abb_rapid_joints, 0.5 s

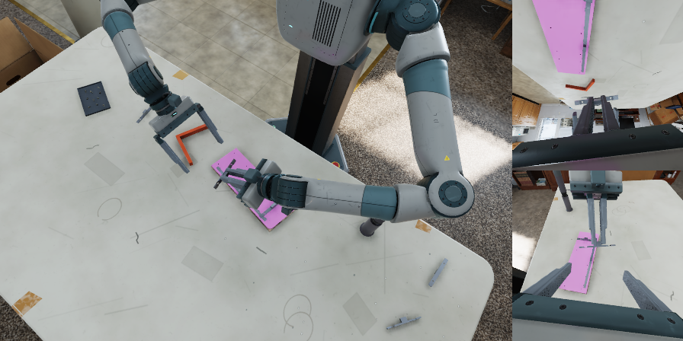R joints 74 46 -86 110 -83 52 -21, 557 -70 190, 1 63 -78, 98 -15 -11, 124. L joints 65 44 -81 107 -76 43 -37, 563 33 178, 0 -79 -61, 99 8 -10, 17. Torso joints 747. Base. Camera 888 349 1056, -39 -26 -88, -60 80 3
T_ROB_R: MoveAbsJ [74.1,45.8,-85.7,110.5,-83.3,52.4,-21.2], vmax, fine, tool0;
T_ROB_R: g_MoveTo 124.2;
T_ROB_L: MoveAbsJ [65.3,44.4,-81.2,106.7,-76.2,43.0,-36.6], vmax, fine, tool0;
T_ROB_L: g_MoveTo 16.5;
Set_torso [746.7];
Set_base [0.0,0.0,0.0];

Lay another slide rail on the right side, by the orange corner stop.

T_ROB_R: MoveAbsJ [76.3,54.4,-89.9,113.4,-85.6,58.6,18.4], vmax, fine, tool0;
T_ROB_R: g_MoveTo 44.2;
T_ROB_L: MoveAbsJ [74.5,43.4,-92.0,111.3,-87.8,46.7,18.7], vmax, fine, tool0;
T_ROB_L: g_MoveTo 0.0;
Set_torso [745.9];
